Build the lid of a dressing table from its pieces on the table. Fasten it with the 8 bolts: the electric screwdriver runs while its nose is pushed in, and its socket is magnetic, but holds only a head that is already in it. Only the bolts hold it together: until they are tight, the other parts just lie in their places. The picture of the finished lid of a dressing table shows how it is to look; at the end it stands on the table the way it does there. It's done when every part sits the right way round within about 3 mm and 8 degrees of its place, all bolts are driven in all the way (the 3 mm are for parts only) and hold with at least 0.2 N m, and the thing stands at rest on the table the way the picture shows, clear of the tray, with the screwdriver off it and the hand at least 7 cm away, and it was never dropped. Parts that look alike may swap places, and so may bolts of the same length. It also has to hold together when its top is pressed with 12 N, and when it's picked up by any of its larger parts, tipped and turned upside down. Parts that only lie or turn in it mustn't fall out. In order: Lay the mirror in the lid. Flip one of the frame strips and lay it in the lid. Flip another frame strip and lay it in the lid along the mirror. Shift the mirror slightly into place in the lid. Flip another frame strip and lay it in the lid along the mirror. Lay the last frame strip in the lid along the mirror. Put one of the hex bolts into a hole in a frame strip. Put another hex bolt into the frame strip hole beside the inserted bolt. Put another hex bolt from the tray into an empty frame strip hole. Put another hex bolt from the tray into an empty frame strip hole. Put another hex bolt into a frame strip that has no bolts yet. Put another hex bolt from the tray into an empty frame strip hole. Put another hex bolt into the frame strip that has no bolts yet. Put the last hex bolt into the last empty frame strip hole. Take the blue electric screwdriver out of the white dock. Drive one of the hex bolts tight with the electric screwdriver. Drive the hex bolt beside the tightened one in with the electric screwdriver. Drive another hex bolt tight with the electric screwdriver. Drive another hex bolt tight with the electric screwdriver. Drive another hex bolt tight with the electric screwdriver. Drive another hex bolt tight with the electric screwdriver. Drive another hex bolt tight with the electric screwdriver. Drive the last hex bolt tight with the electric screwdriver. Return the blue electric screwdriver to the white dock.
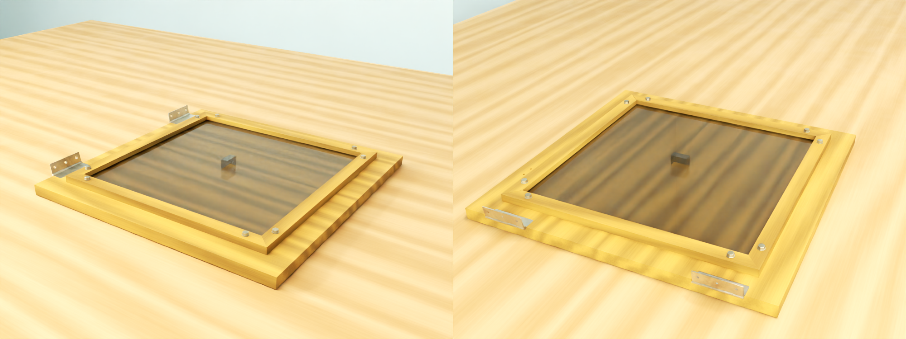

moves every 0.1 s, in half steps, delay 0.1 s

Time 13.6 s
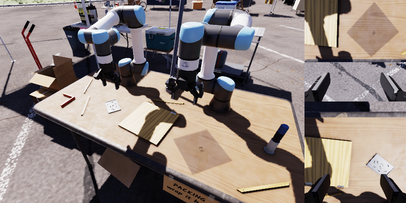C538 R439624446500600499411501546085 L535607388500600500589500454085

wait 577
L503508500500502500460
L511520501500504500460
L520536501500508500460
L528550502500514500473
L535566503500520500500
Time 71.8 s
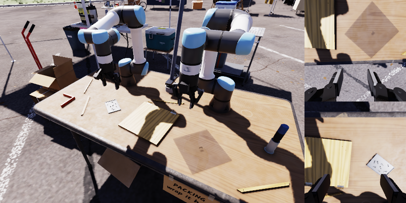C538 R439624446501600499411501546085 L538613388500600500586500449037

L542582502500526500500
L547592501499530501500
L547594504497532500500
L545592505499534499500
L547590504500536500500
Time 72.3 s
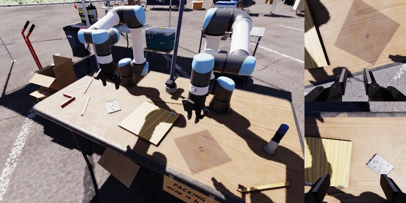C538 R439624446501600499411501546085 L550637389500600500569500428031

L547590504499534501500
L547592504497534500500
L544592504499532499500
L542596502499530499500
L534586502497524500500
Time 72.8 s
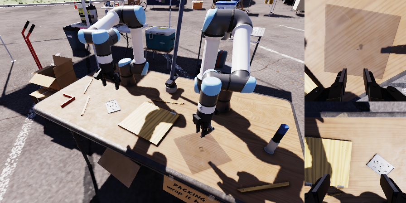C538 R439624446501600499411501546085 L562663389500600501543501410031

L523572501497518500500
L511554501500510500500
L504540502500504500500
L500528500
L500520500
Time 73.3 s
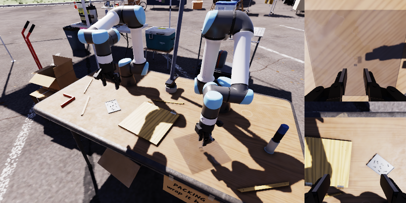C538 R439624446500600499411501546085 L567679390500600500531500405031

L500514500
L500508500
L500504500
hold
hold
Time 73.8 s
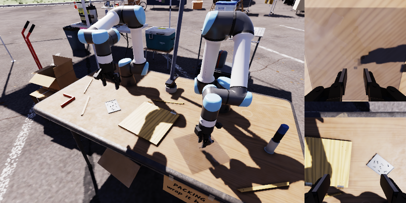C538 R439624446500600499411501546085 L567682390500600500532500405031

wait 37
L500502500
L501508499
L501516499
L501526499
L500532500
L500528500
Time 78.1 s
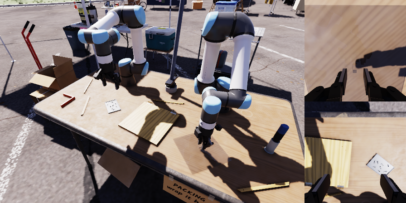C538 R439624446500600499411501546085 L567686389500600500532500405031

L500516500
L500510500
L500506500
hold
L500502500
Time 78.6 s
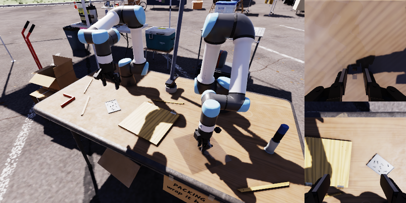C538 R439624446500600499411501546085 L567690390500600500532500405031

L500502500500500500470
hold
hold
L500500500
hold
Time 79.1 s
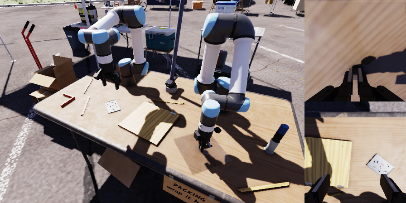C538 R439624446500600499411501546085 L567691390500600500532500405008

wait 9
L500498500
L500486500
L500468500
L496450504500504500500
L488438511500508500500
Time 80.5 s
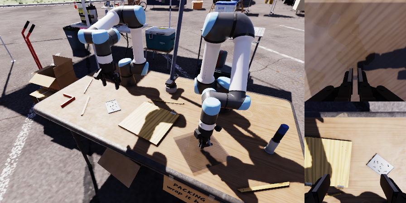C538 R439624446500600499411501546085 L567686390500600500531500405007

L465442526500512500500
L442458544500518500500
L430474557500524500500
L424486562500526500500
L422494562500526500500
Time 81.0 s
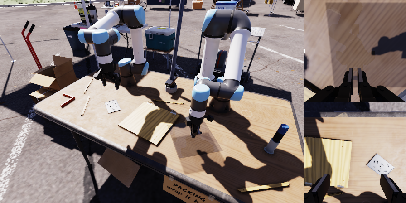C538 R439624446500600499411501546085 L553675401500600499515499401007

L422496562501528501500
L423496561501530501500
L422496562501530501500
L422496562501530501500
L423494561501530501500
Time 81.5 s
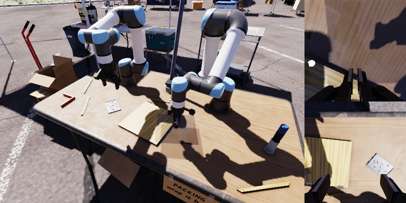C538 R439624446500600499411501546085 L532674418501600499487500401007

L423494561501530501500
L420494561501530501500
L423498561501528501500
L424498562501526501500
L423498561501526501500
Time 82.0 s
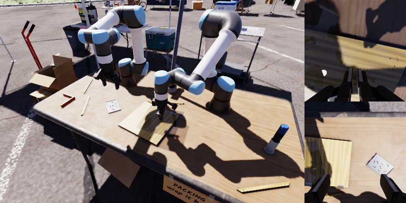C538 R439624446500600499411501546085 L510673435501600500460500408007

L426500558500524503500
L441512548500518503500
L459524532501512501500
L476530516
L490530507501502501500
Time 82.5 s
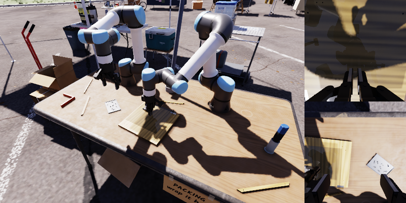C538 R439624446500600499411501546085 L494677448501600500445500417007

L497524500
L499516499
L501508499
L501504499
hold
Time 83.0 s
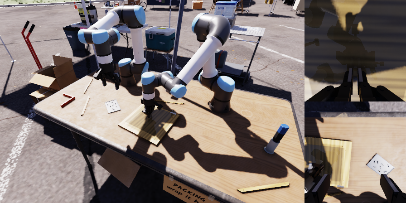C538 R439624446500600499411501546085 L494683448500600500445500417007

L500500500
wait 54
L500500500
L500504500
L499506499
L499508499
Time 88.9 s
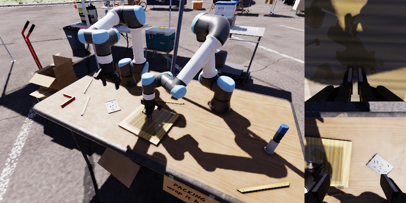C538 R439624446500600499411501546085 L494684448500600500445500417007

L500508500
L500506500
L500504500
L500504500
L500502500
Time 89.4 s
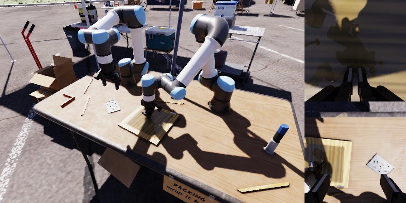C538 R439624446500600499411501546085 L494686448500600500445500417007

L500502500
hold
L500500500
L500500500
L500502500
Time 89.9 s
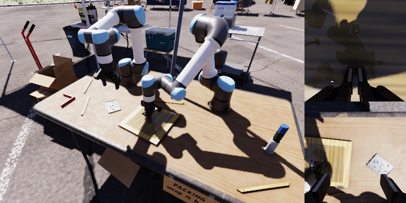C538 R439624446500600499411501546085 L493687448500600500445500417007

hold
hold
hold
hold
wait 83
R497502503500500500460 L500502500500500500515
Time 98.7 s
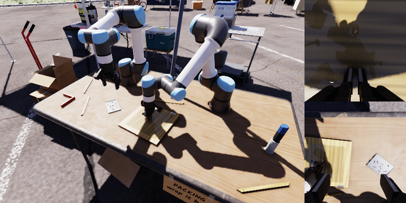C538 R439624446500600499411501546085 L494687448500600500445500417007

R488508511500498500460 L500502500500500500512
R475516520500496500460 L500498500
R462526529500494500482 L500482500
R450532540500492500500 L497462500497502503510
R439540549500488500500 L490442504487504509500
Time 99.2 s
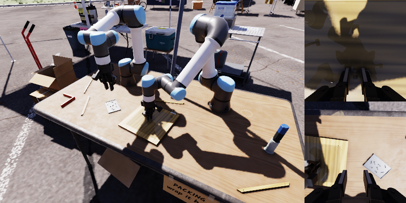C538 R434628451501600499410501544029 L494686448500600500445500417020

R433544552500486500500 L480432507475508517500
R429546556501486501500 L469424514463512528500
R429544556500484503500 L461426519457514533500
R429546558499482501500 L456432520454516536500
R430546557500482500500 L457440517455516537500
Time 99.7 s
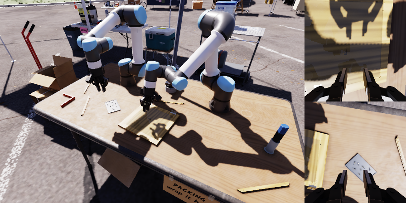C538 R415640465501600499405501531030 L487667451480595475441468426030

R429546556501482501500 L456442520457514539500
R432544553501482501500 L458444519458514540500
R430546554501482501500 L458442519458516543500
R430546554500482503500 L458442519459516545500
R427546557500484503500 L455440519461514546500
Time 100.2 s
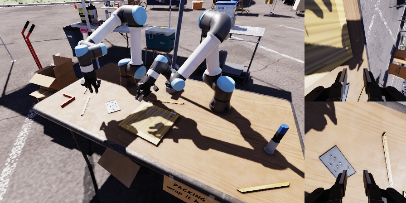C538 R396653480501600499401501514030 L475650456444565448453424456030

R427546557501484501500 L452438519462514545500
R427548557501484501500 L449434518463516546500
R430548554501484501500 L447438515466514546500
R432552553501486501500 L446454503472510538500
R436556549501488501500 L448470493479508530500
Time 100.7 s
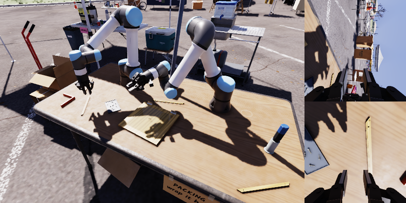C538 R376666496501600499400501498030 L463632461419518444486402490030

R454552536500490503500 L458484486488506519500
R473546521500494503500 L468496486
R487538509 L478498487497502503500
R493530504501498501500 L484500491
R497520500 L490500495
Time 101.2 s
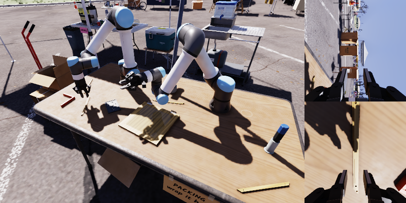C538 R365679505500600499400500491030 L452628458416501446499400500030

R500516500501500501500 L495502497
R501510499
R501506499
hold
hold
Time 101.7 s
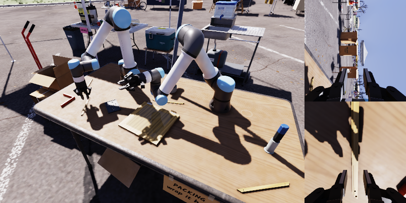C538 R365683505500600500400500490030 L451628458415500447500400500030

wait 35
R500506500
R501512499
R501524499
R501534499501500499500
R501532499
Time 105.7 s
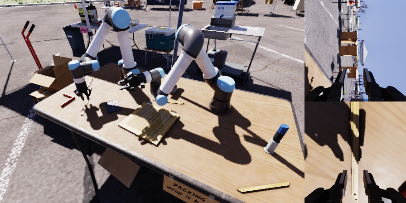C538 R365686504500600500400500490030 L451628458415500447500400500030

R500520500
R500512500
R500508500
hold
R499502499
